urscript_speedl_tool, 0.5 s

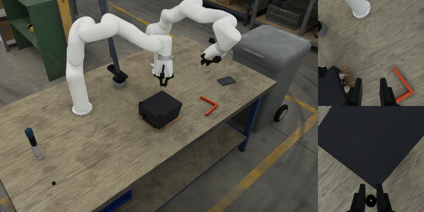R 40 985 1369, -2 98 -20, -99 1 13, 16. L 288 859 1408, -38 83 41, 92 31 24, 26. Camera 1172, 1 65 76, 100 -1 0

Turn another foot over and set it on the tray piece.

speedl(in_tool([-0.050, 0.020, 0.039, 0.23, 0.81, -0.49]), a=5) # right
rq_move(225) # right
speedl(in_tool([0.021, 0.057, -0.040, -0.50, 0.04, -0.17]), a=5) # left
rq_move(179) # left
